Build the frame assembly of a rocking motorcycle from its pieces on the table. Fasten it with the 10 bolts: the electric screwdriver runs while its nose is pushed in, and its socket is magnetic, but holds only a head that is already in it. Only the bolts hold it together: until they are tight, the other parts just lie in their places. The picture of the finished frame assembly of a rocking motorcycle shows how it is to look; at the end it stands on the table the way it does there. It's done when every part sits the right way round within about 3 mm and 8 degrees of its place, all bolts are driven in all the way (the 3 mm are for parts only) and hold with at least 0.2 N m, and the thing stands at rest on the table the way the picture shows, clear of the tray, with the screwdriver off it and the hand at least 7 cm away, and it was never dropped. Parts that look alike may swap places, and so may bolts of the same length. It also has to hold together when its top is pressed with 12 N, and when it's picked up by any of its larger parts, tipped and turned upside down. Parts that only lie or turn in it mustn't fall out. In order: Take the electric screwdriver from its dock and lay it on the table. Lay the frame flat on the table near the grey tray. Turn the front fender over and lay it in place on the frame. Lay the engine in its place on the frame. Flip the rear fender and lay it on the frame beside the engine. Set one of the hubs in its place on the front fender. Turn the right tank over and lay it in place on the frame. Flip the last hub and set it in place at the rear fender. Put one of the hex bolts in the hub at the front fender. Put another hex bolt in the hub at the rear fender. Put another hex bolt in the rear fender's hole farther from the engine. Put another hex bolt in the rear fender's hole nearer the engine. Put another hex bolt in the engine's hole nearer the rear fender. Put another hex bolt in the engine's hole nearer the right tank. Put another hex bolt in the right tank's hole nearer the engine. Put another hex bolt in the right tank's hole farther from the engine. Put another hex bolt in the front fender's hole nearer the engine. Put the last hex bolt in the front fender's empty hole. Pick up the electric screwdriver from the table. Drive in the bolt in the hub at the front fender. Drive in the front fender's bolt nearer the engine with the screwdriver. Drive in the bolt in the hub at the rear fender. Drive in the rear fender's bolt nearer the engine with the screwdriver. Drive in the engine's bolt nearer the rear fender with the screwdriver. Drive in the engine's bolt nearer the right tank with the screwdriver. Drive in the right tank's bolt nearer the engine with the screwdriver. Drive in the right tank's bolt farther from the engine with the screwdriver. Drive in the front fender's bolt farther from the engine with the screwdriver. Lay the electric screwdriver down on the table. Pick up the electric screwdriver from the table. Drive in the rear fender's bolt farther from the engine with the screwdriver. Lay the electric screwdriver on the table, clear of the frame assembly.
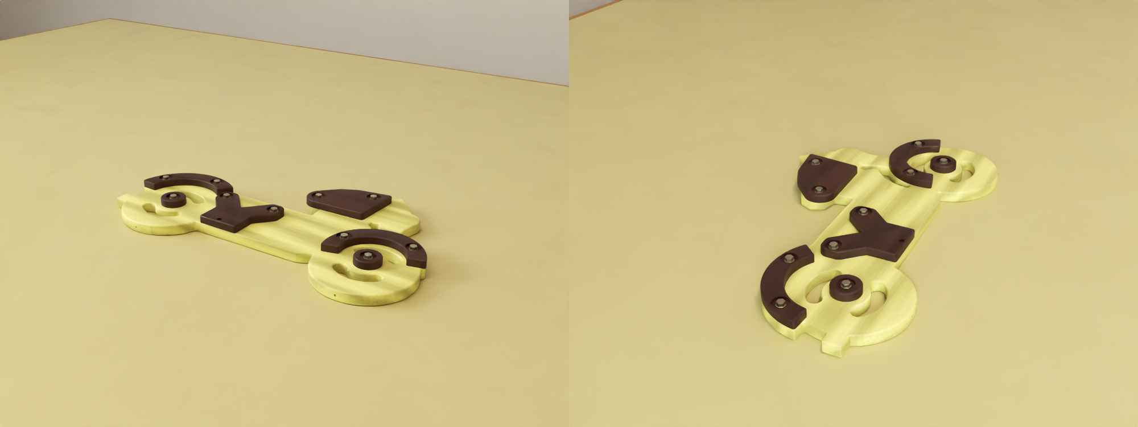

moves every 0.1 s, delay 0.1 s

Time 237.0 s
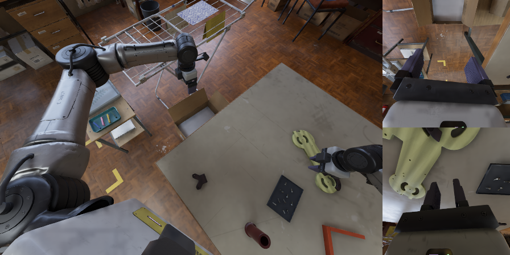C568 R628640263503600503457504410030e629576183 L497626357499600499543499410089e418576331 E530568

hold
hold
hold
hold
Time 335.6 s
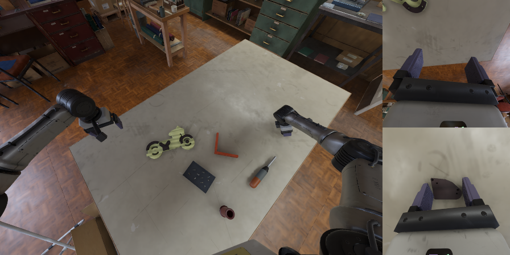C562 R650682339556582491485499401061e635603274 L411628315498600502408499460091e375583241 E484562

hold
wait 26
R500499500
R500494500
R499486500501500500500
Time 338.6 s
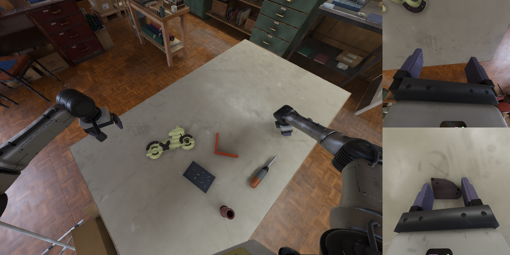C562 R650681338556582491485499401060e635602274 L411628315498600501408499460091e376583241 E484562

R494475499502500501500
R485468497503498503500
R471474495505496506500
R458484493508495509500
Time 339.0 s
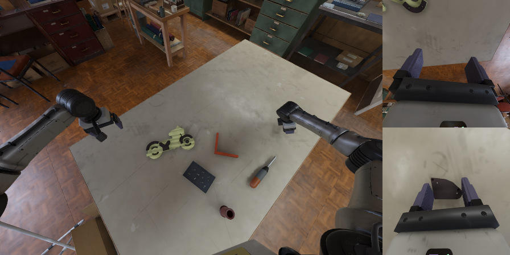C562 R643669337553585497488504401060e641595270 L411628315498600502408499460091e375583241 E484562

R450492492509494510500
R449494492509493510500
R449494493510493511500
R449493493510493511500
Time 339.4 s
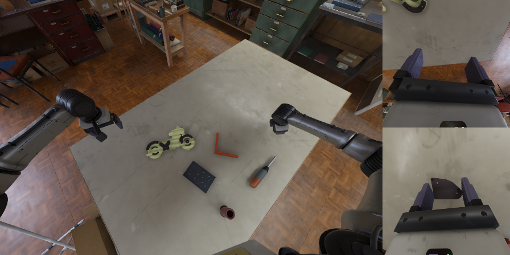C562 R622666334539591514496517402060e644592266 L411628315498600501408499460091e376583241 E484562

R448493492510494511500 L502501500499498499500
R447493492510494510500 L504501500499496497495
R448492491510493510500 L509502501498494493500
R448491491510493510500 L513503501496491490489
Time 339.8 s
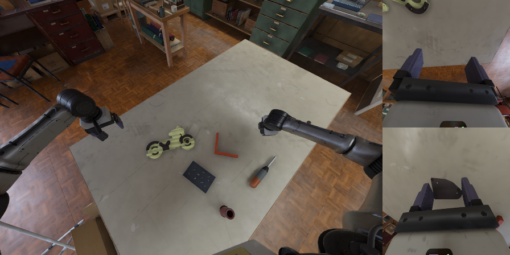C562 R603663332526592529501530404060e645592265 L412628315501600500410501457091e376583241 E484562

R449491491510493510500e497504503 L519503500493487488500
R449491491510493510500 L522503500492484486493
R449491491510493510500 L524504500490483484500
R450491491510493510500 L525504500489483484494
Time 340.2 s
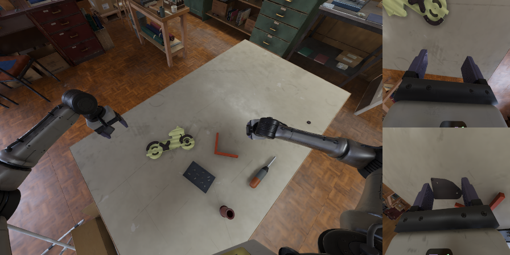C562 R581659328509589545505544410060e643594266 L421630315521597493422512439074e378587243 E484562

R449491492510493510500 L525503499487484485500
R450490492510494510500 L524502499485485486496
R449490491510494510500 L524502500484485486500
R448489490511493510500 L524502500483486486496
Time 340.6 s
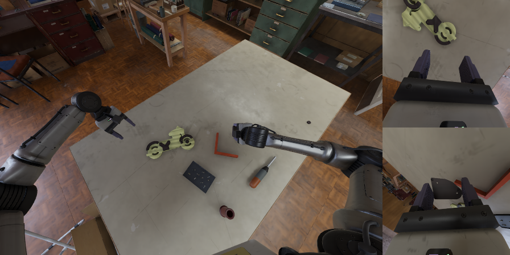C562 R559655324492582557506558419060e639602269 L431631315544588481442512420064e382592246 E484562

R448490489511493510500 L524503500482487486500e511511507
R449490489510493510500 L523503500482487487500
R449489490510493510500 L523502500482487487500
R449488490511493510500e472526508 L523502500482487487496
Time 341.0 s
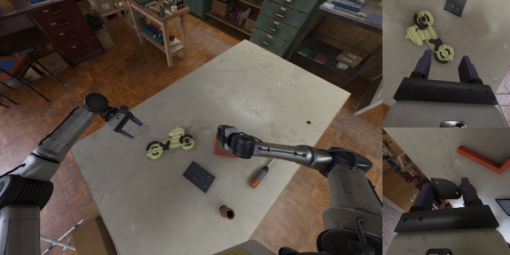C562 R537651320474569567505570429060e630613272 L441632315565570471461499408060e386597249 E484562

R449488491511494510500 L524502501481488487500
R448489493511494510500 L523502502480489487500
R448489493510494509500 L523501502480490488500
R449487491510493509500 L522502501479491488500
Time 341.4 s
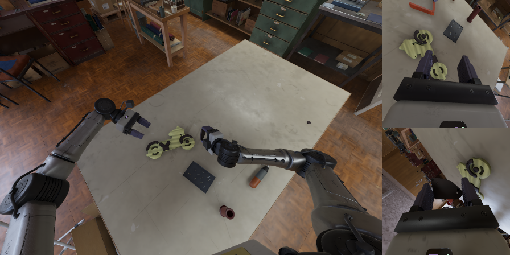C562 R512645317457551575499582443060e612628276 L452633316583544467476475406056e393606251 E484562

R449487490511493510500 L522502500479493488500e514514504
R451489490511494510500 L522502500478495488500
R454490489510494509500e466518500 L523501500478496489500
R458492490509495508500 L523501500479497489500
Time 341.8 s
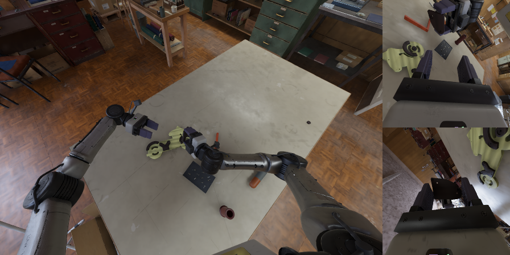C562 R492641313446535577492589455060e601636276 L461634316591521464478453415056e398611252 E484562

R470494492507496506500 L523500499483498491500
R481496494504497504500 L522500498488499494500e515518499
R492498498 L520501496494500496500
L518501494497500498500
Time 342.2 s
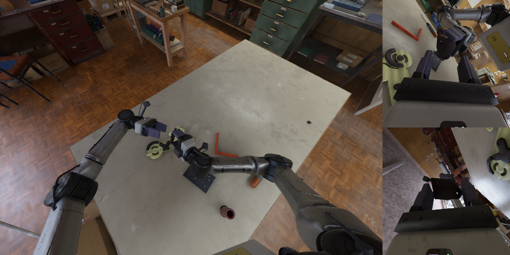C562 R481638310440524576488592462060e590641275 L470634315593503464473437427056e405618253 E484562

R500500500 L513500495
L508500497
L504500499
hold
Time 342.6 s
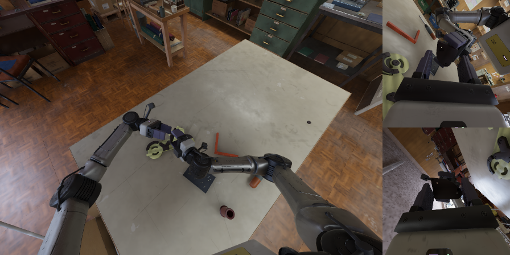C562 R481638310440524576488592462060e589641276 L475634314593501464473437428056e407621252 E484562

hold
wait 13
L503500498
L506500497
L509500496
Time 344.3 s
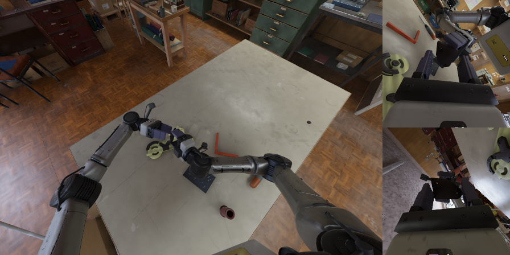C562 R481638310440524576488592462060e589641276 L476634313593501464473437428056e407622252 E484562

L510500495
L510500496
L507500497
L504500499
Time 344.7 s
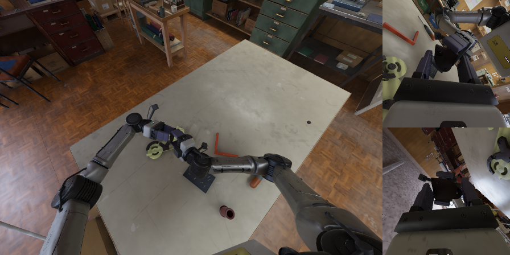C562 R481638310440524576488592462060e589641276 L480634312593501464473437428056e407622251 E484562

hold
L500500500499500500500
L500500500499500500477
hold
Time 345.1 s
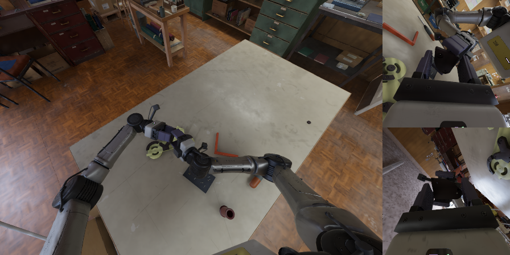C562 R481638310440524576488592462060e589641276 L481634311593501464473436428056e407623251 E484562

hold
hold
hold
hold
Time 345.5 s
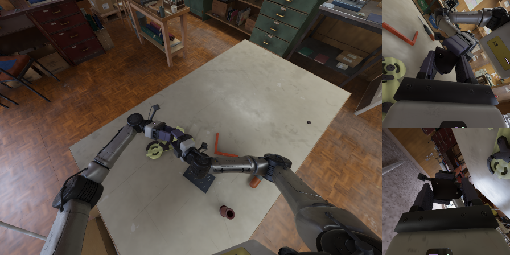C562 R481638310440524576488592462060e589641276 L481634311593501464473436428046e407623251 E484562

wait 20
R500500500500500500514
R500500500500500500510
hold
hold
hold
hold
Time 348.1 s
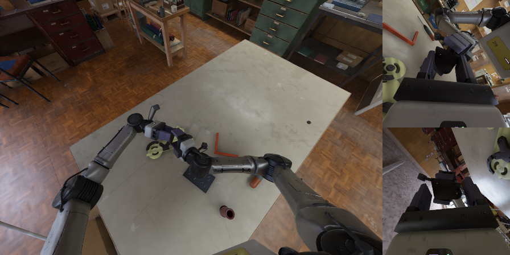C562 R481638310440524576488592462070e589641276 L481634311593501464473436428046e407623251 E484562

hold
R502500499
R505500498
R512499496
R518498493
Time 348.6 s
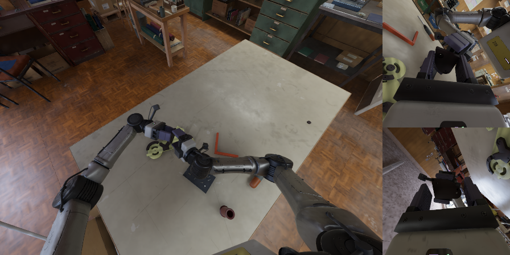C562 R482638310439524576488592462070e591641275 L481634311593501464473436428046e407623251 E484562

R522497487
R523495481500500499500e522495492
R527497485496500495500 L500503501501500503500
R532501494491499490500 L500507503502500507500
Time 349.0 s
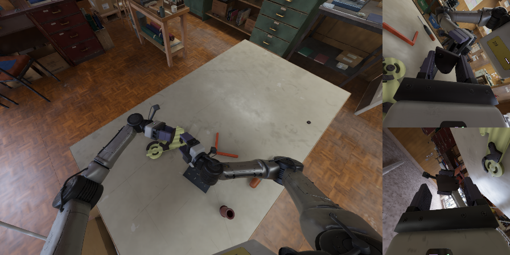C562 R492637303440525576489591461070e599640272 L481634311593501464473436428046e407623251 E484562

R535505505487498485500 L500513509504500514500
R535507511485498483500 L500520514506500522500
R535508514484498482500 L499525517508500528500e499475518
R535509514484497482500 L498528518509499532500
